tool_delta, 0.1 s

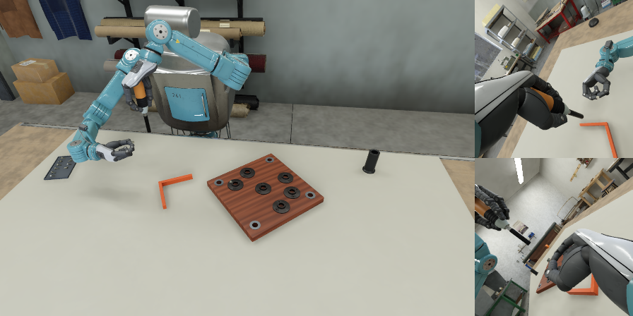R -382 602 836, 90 -9 42, 42 -1 -91, 0, tips 19 41 105, 19 55 107, 7 45 64. L -313 437 811, 3 100 -6, 68 2 73, 21, tips 15 -22 125, 24 -59 126, 6 -58 126. Base. Camera 1550, -2 63 78, 100 3 0

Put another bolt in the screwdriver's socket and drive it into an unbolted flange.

R505509515499507501500t500503499i500498499m500500500 L527477475503500503485t501487497i498510496m500504499
